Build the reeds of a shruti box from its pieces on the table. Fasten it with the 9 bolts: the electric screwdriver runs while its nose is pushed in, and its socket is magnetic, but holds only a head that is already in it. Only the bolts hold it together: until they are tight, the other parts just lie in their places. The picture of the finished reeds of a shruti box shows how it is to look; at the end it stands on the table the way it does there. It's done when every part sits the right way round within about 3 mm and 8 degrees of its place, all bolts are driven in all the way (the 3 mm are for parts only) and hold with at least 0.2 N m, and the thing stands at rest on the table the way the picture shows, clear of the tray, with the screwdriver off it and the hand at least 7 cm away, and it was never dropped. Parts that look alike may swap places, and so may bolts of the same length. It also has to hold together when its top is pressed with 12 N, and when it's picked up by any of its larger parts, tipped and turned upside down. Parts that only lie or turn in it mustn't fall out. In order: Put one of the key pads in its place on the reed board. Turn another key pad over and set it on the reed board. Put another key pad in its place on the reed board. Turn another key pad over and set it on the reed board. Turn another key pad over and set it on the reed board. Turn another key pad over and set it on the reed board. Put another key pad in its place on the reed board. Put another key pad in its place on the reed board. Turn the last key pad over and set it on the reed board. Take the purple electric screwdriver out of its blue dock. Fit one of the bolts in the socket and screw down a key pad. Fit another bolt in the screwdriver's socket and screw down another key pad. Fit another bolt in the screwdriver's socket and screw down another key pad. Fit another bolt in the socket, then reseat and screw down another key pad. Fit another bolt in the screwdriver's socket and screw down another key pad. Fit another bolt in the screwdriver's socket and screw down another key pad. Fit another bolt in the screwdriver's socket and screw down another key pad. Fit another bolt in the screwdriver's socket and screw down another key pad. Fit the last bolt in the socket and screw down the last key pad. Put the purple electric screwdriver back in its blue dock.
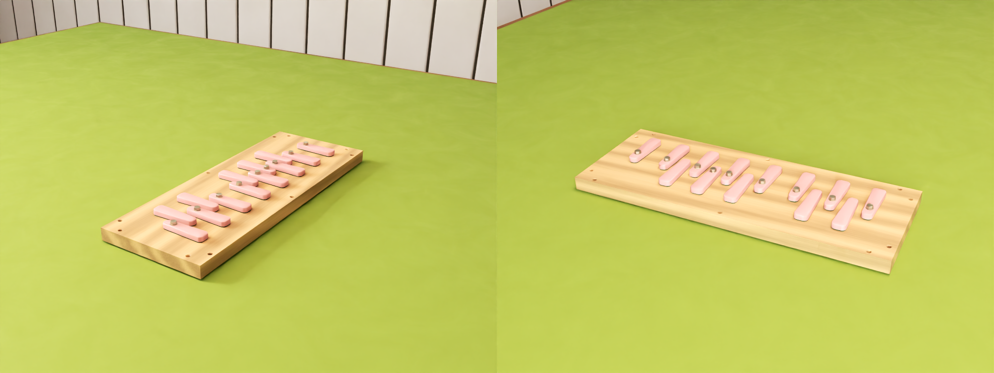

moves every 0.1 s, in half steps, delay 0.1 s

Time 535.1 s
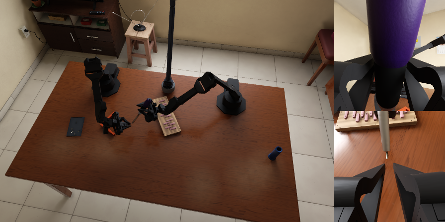C557 R444829436566573519531497405009 L461780443421445472465503594029

R619496465493486507500 L585442464508486474500
R635492474492484509500 L596454466510486471500
R640490480492484509500 L602466475512488469500
R641488483490486508500 L606476480513490470500
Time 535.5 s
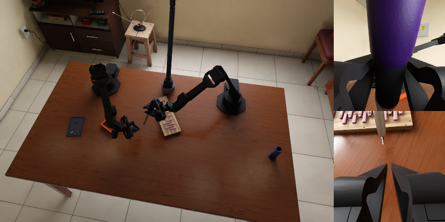C557 R462831432560577522537498407006 L473781438414465463459504591029

R642486491491488506500 L610486488513490470500
R644484499489488505497 L614492493512490472500
R641486510489490505500 L605498499511492476500
R639486520489490502500 L591500502509494484500
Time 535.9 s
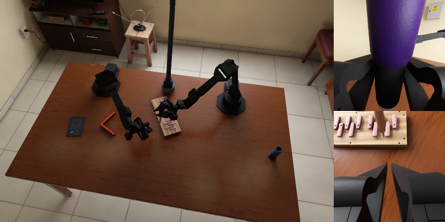C557 R483832432555580523542497409000 L489787437411488457456504590029

R623492526490492500500 L568508500504496491500
R606498526491494499500 L546514497502498497500
R578502520492496497500 L528506498
R554502513 L517492497
